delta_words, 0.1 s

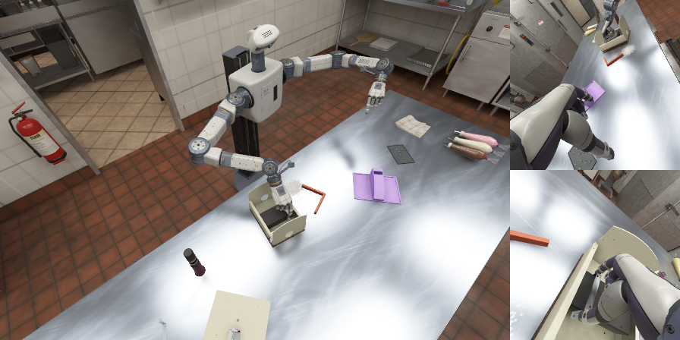R 73 1002 638, -1 100 -2, 47 -1 -88, 50, tips 15 2 125, 15 90 126, 6 45 63, -10 43 56, -22 42 51. L 575 846 1165, -8 98 -15, 43 17 89, 67, tips 15 9 124, 15 -103 125, 6 -43 74, -10 -40 66, -21 -39 60. Base. Camera 1075, -5 75 66, 100 7 0

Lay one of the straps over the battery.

R right 1 down 8 near 1 tipaway 0 close 15t500511500i500490500m500500500r500500500l501499501 L right 0 open 1t500500501i500500501m500500500r500500500l500500500 B500500500
